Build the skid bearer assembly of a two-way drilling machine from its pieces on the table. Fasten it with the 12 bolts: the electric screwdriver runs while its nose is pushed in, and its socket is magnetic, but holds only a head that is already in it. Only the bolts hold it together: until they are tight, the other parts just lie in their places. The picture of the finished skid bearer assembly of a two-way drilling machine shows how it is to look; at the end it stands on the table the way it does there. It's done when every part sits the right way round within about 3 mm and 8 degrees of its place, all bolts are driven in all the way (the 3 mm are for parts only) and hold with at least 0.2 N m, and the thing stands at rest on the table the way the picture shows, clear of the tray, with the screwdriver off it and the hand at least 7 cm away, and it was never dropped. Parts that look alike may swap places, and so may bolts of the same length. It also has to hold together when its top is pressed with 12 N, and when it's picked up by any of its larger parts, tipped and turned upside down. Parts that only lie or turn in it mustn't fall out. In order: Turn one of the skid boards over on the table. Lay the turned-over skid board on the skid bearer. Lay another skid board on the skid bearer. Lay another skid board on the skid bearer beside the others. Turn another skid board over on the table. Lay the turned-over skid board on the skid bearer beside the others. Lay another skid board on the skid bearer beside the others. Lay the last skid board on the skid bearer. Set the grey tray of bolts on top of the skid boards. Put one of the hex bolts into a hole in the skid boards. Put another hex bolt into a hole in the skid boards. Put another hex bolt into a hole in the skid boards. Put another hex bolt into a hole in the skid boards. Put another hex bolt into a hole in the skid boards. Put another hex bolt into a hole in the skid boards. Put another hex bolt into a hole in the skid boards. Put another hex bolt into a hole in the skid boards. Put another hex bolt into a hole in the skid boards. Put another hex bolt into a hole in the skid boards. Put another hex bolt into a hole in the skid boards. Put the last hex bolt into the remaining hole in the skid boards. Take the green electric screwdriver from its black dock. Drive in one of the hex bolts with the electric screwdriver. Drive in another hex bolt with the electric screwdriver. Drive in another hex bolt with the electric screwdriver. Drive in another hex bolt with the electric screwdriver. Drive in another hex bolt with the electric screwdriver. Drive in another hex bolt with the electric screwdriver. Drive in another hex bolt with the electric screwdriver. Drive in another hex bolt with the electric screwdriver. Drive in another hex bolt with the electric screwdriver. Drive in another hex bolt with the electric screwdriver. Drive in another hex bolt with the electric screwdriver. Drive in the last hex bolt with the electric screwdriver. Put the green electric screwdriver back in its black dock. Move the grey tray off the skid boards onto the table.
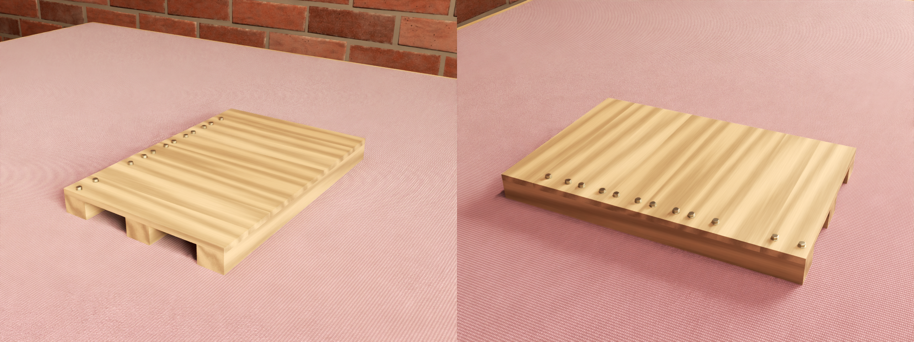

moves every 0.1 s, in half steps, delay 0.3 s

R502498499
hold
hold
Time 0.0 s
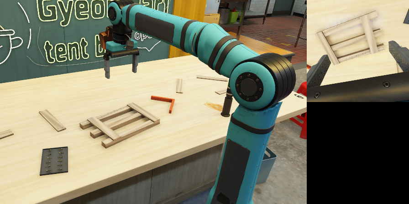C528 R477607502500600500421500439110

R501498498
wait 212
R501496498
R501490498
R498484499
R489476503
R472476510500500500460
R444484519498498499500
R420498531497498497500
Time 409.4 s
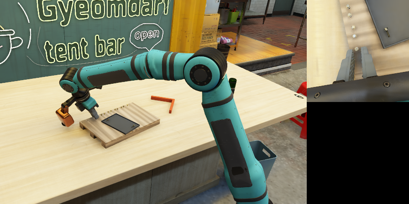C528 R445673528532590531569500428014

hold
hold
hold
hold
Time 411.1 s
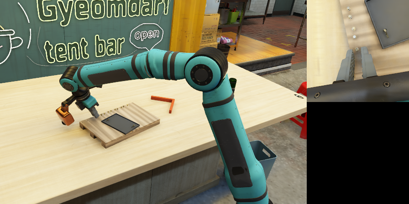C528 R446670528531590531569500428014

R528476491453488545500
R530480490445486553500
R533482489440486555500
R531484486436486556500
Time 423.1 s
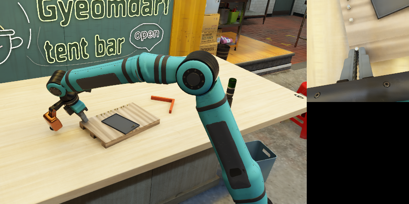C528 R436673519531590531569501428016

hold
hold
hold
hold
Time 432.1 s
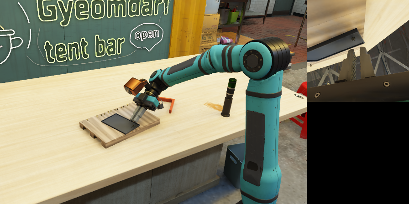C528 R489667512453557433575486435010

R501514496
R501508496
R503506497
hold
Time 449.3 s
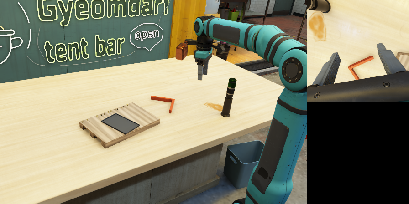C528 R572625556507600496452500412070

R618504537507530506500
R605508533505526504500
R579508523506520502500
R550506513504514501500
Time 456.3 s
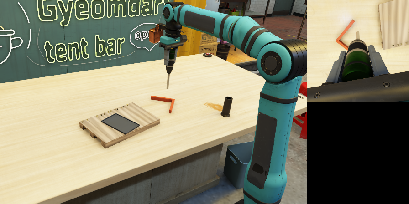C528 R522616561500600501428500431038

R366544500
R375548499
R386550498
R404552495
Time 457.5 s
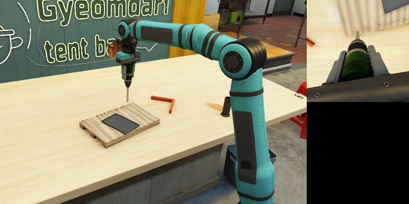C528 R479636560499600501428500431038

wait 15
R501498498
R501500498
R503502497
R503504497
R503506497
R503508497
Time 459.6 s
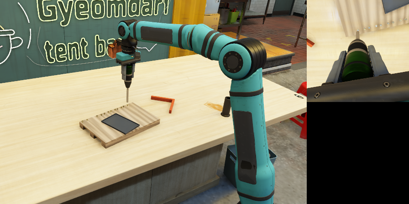C528 R479637560499600501428500431038

R503508497
R503506497
R503504497
R502504499
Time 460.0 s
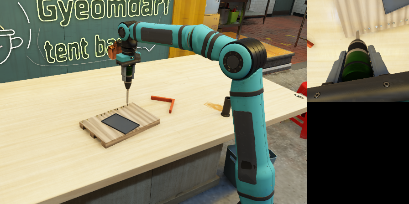C528 R479638560499600501428500431038

R502506499
R502508499
R501510498
R501514498
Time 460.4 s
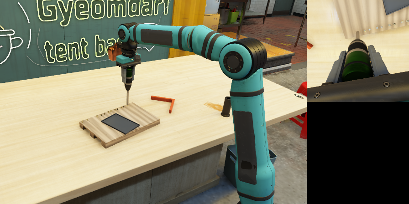C528 R479640560500600501428500431038

R499514498
R499512498
hold
R501512498
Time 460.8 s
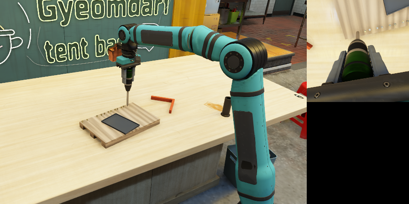C528 R479641560499600501428500431038

hold
R499512498
hold
hold
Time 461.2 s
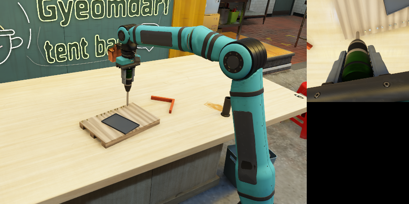C528 R479641560500600501428501431038

R499512498
hold
R500512500
R500514500
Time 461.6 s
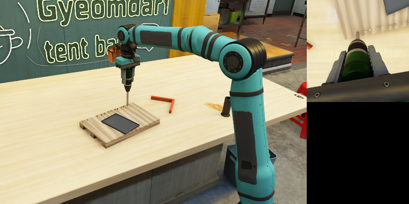C528 R479641560500600501428501431038

hold
hold
hold
R501514498
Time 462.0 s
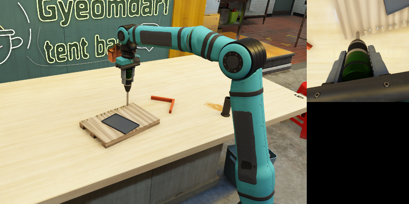C528 R479642560500600501428501431038

hold
hold
hold
hold
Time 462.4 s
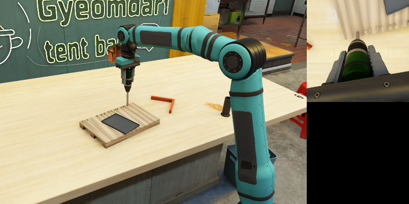C528 R479642560500600501428501431038

hold
hold
hold
hold
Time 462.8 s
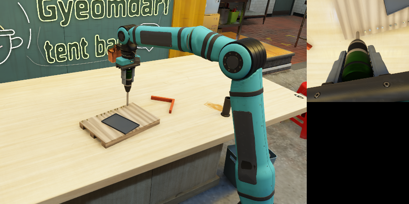C528 R479642560500600501428501431038

hold
hold
hold
hold
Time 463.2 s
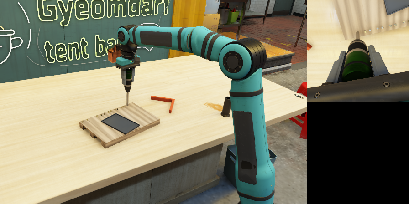C528 R479642560500600501428501431038

hold
hold
hold
hold
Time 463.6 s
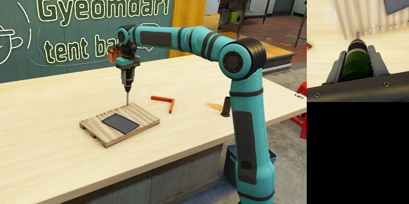C528 R479642560500600501428501431038

hold
hold
hold
hold
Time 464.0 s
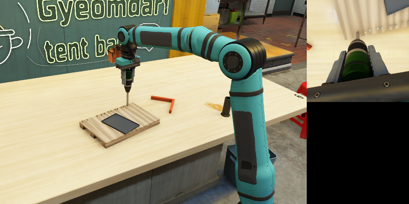C528 R479642560500600501428501431038

hold
hold
hold
hold
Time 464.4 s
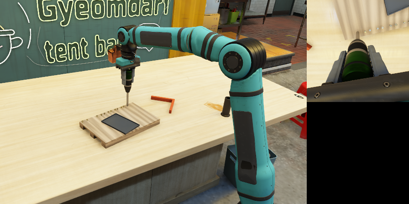C528 R479642560500600501428501431038

hold
hold
R501506498
R501502498
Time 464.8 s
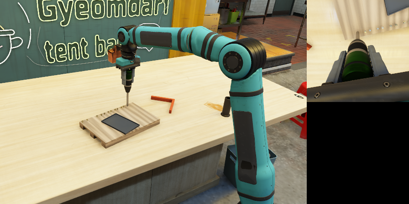C528 R479642560500600501428501431038

R501498498
R499490498
R499486496
R499482496
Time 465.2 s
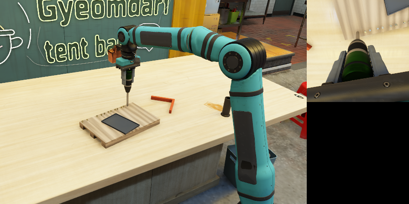C528 R479642560500600501428501431038

R497478495
R496472493
R489476488
R481484486
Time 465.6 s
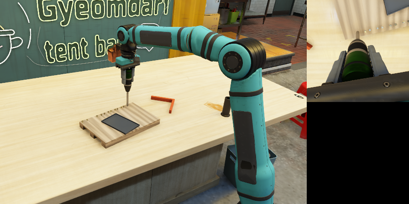C528 R479641560501600501428501431038

R475490484
R479494486
R486494490
hold
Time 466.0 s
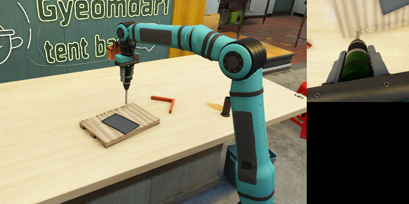C528 R476638558499600501428500431038

hold
hold
R502496499
hold
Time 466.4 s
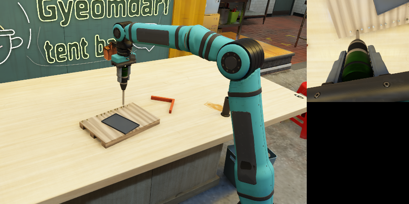C528 R474638556500600501428500431038

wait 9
R502496499
R503498497
R506498495
R506500493
R506500495
R503502497
R500504500
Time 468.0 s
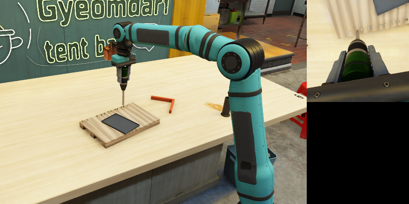C528 R474638556499600501428500431038

R500504500
R502506501
R502510499
R502514499
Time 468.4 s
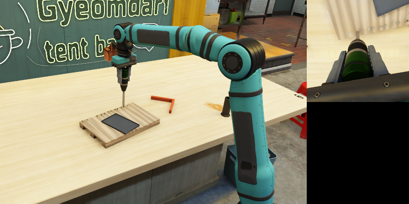C528 R474639556500600501428500431038

R502514499
R502514499
R500514500
hold
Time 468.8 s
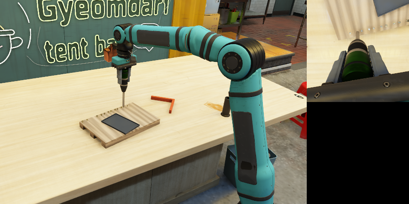C528 R475640556500600501428501431038

hold
R500510500
hold
hold
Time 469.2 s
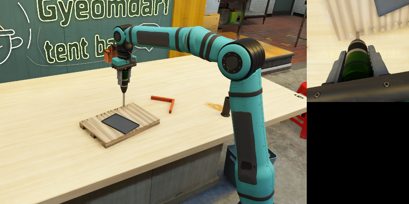C528 R475641556500600501428501431038

hold
hold
R501510498
hold
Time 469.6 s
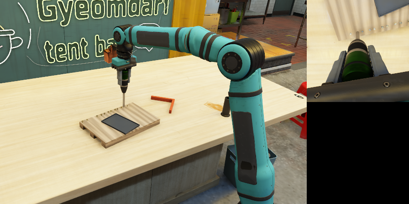C528 R474641556500600501428500431038

hold
R501510498
hold
R501512498
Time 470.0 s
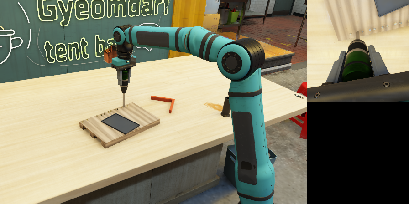C528 R474641556500600501428501431038

hold
hold
hold
hold
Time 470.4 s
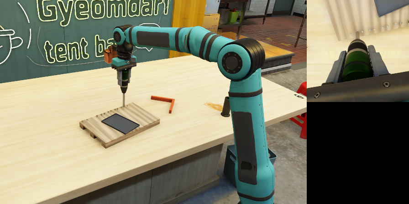C528 R475642556500600501428501431038

hold
hold
hold
hold
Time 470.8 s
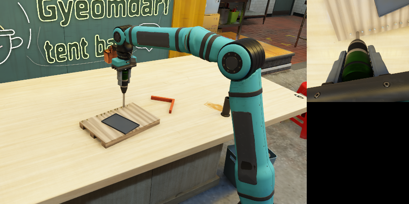C528 R475642556500600501428501431038

hold
hold
hold
hold
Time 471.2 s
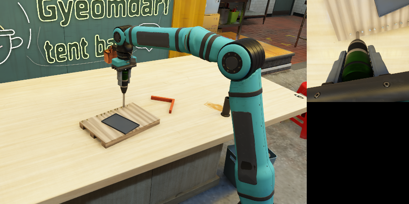C528 R474642556500600501428501431038

hold
hold
hold
hold
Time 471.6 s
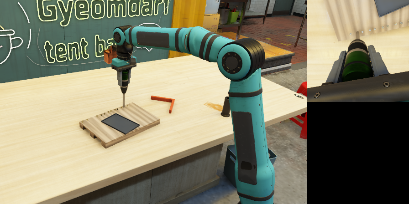C528 R474642556500600501428501431038

hold
hold
hold
hold
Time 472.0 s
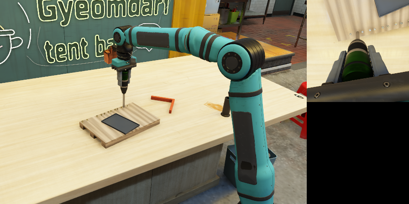C528 R474642556500600501428501431038

hold
hold
hold
hold
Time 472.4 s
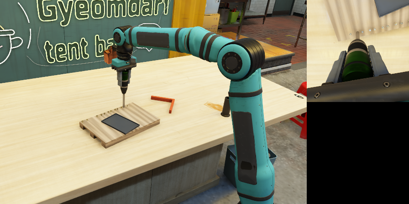C528 R474642556500600501428501431038

hold
hold
hold
hold
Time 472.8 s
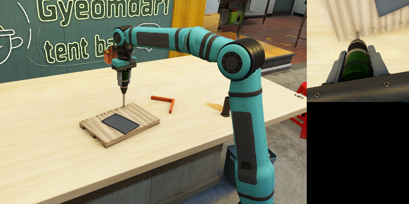C528 R475642556500600501428501430038

R500506500
hold
hold
hold
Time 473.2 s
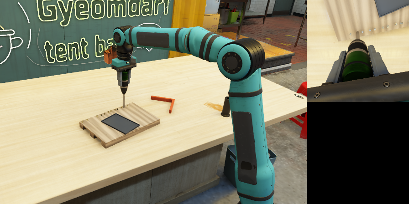C528 R475642556500600501428501431038

hold
hold
hold
hold
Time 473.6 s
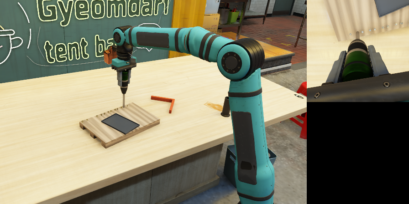C528 R474642556500600501428501431038

hold
hold
hold
hold
R501504498
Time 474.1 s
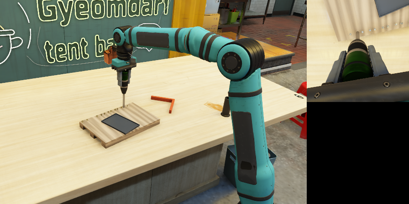C528 R474642556500600501428501431038

R501502498
R501494498
R502488499
R501482498
R500480500
